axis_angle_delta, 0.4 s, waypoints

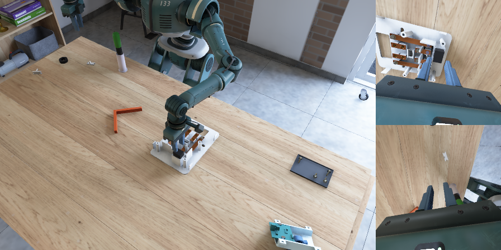R 329 -310 266, -1 1 -100, -97 -26 1, 24. L 545 433 118, 0 0 -100, 100 -1 0, 31. Base. Camera 1104 867 1027, -55 -38 -75, -57 82 0

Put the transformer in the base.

right position: 0.1 -0.1 -0.1; gripper: 6.0
left position: -0.1 -0.1 0.3; rotation: 0.28 0.93 -0.23 0.1
base: 0.0 0.0 0.0
